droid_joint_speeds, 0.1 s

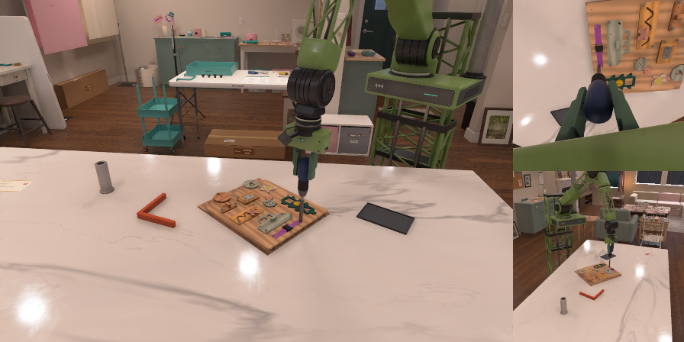R joints -6 52 107 0 20 -3, 835 85 170, 1 0 -100, 17 -99 0, 34. Torso joints 815. Base. Camera 1478 572 593, -62 -64 -45, -72 69 0

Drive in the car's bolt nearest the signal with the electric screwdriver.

[0.00, -0.08, 0.01, 0.02, 0.06, -0.02, 0.77, 0.000, 0.000, 0.000, 0.00]
